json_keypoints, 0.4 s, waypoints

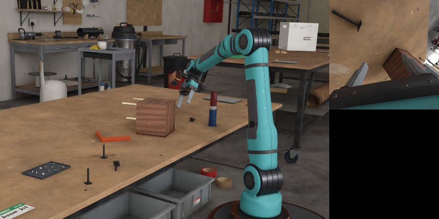R 593 -220 106, -6 63 -77, -81 42 41, 90. Base. Camera -500 1740 555, 51 -83 -21, -85 -53 3
{"arm": {"points": [600.3, -296.1, 198.4, 637.4, -243.0, 83.5, 548.3, -197.3, 128.2]}, "base": [0.0, 0.0, 0.000]}

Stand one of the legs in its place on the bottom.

{"arm": {"points": [600.9, -357.1, 138.6, 646.4, -267.9, 52.6, 537.6, -266.1, 66.9]}}
